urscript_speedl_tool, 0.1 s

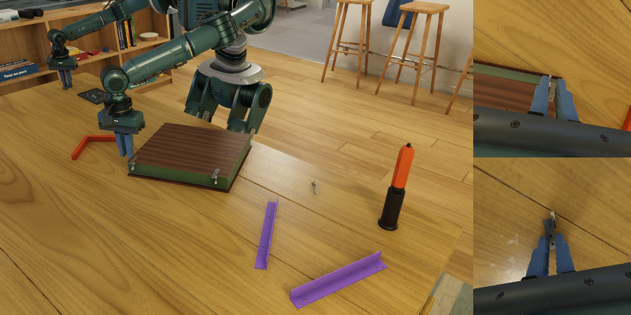R -749 649 1671, 0 100 0, -100 0 -5, 11. L -299 557 932, 1 100 0, -96 1 28, 11. Base. Camera 661, 0 52 85, 100 0 0

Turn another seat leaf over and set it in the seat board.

speedl(in_tool([-0.001, 0.001, -0.008, 0.00, 0.00, 0.00]), a=5) # right
rq_move(255) # right
speedl(in_tool([-0.003, 0.005, -0.005, 0.00, 0.00, -0.04]), a=5) # left
rq_move(228) # left
set_base([0.000, 0.000, 0.00])
